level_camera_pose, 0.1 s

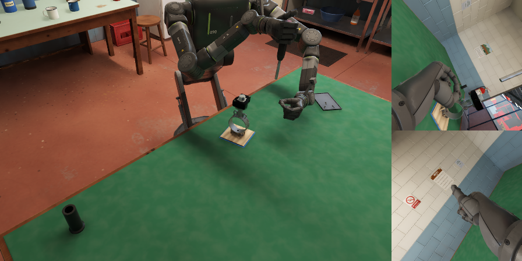R 375 362 986, 95 -7 -30, -31 -12 -94, 0, tips 66 95 80, 22 41 71, 5 37 67, -11 36 67, -29 47 73. L 348 684 980, -95 -25 -21, -21 -2 98, 0, tips 17 -40 106, 19 -53 109, 7 -44 68, -10 -42 60, -21 -41 55. Base. Camera 835, 0 64 77, 100 0 0
R594590497595493470469488406000t500500500i500500500m500500500r500500500l500500500 L587671495405475479479498598000t500500500i500500500m500500500r500500500l500500500 B500500500

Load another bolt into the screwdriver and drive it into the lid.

Rt498501500i500501496m500502495r500502496 Lt501497499i501503498m500501500r500500499
